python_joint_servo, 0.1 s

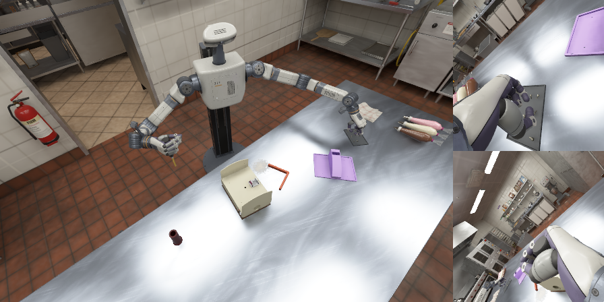R joints 14 56 17 99 130 -61 35, 502 -337 380, -5 100 2, 100 5 4, 0, tips 15 31 122, 20 38 120, 4 34 118, -10 38 75, -22 37 73. L joints 24 66 -10 57 70 -53 -10, 533 704 45, 1 -1 -100, -95 -31 -1, 3, tips 17 -34 107, 18 -60 108, 6 -43 74, -10 -40 66, -21 -39 59. Torso joints 629. Base. Camera 1245 -323 1075, -64 17 -75, 32 94 -7
right.servo_j([0.236, 0.981, 0.292, 1.734, 2.265, -1.073, 0.610])
right.gripper.move(0.000)
right.move_thumb(0.015, 0.031, 0.122)
right.move_index(0.020, 0.038, 0.120)
right.move_middle(0.004, 0.034, 0.118)
right.move_ring(-0.010, 0.038, 0.075)
right.move_little(-0.022, 0.037, 0.073)
left.servo_j([0.416, 1.144, -0.173, 0.994, 1.217, -0.932, -0.175])
left.gripper.move(0.003)
left.move_thumb(0.017, -0.034, 0.107)
left.move_index(0.018, -0.060, 0.108)
left.move_middle(0.006, -0.043, 0.074)
left.move_ring(-0.010, -0.040, 0.066)
left.move_little(-0.021, -0.039, 0.059)
torso.move(0.629)
base.move(0.000, 0.000, 0.000)

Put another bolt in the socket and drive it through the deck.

right.servo_j([0.237, 0.986, 0.292, 1.736, 2.263, -1.074, 0.611])
right.move_thumb(0.017, 0.047, 0.117)
right.move_index(0.016, 0.026, 0.112)
right.move_middle(0.004, 0.033, 0.118)
right.move_ring(-0.010, 0.040, 0.066)
right.move_little(-0.022, 0.039, 0.059)
left.servo_j([0.439, 1.123, -0.184, 0.940, 1.205, -0.918, -0.211])
left.move_thumb(0.017, -0.033, 0.107)
